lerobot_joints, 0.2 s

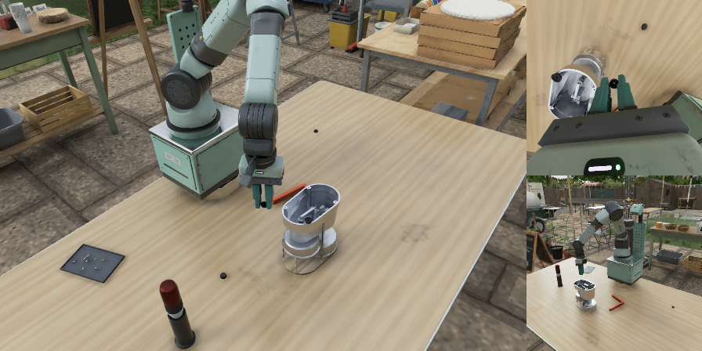R joints -28 38 -56 123 -133 -44 -1, 376 -141 218, 0 0 -100, -85 -53 0, 16. Camera 862 -647 848, -54 57 -62, 75 66 -5
{"j1.pos": -27.8, "j2.pos": 38.1, "j3.pos": -56.1, "j4.pos": 122.9, "j5.pos": -133.0, "j6.pos": -44.1, "j7.pos": -1.4, "grip.pos": 17}

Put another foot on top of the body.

{"j1.pos": -31.7, "j2.pos": 39.8, "j3.pos": -55.3, "j4.pos": 120.4, "j5.pos": -132.4, "j6.pos": -45.2, "j7.pos": 3.5, "grip.pos": 0}
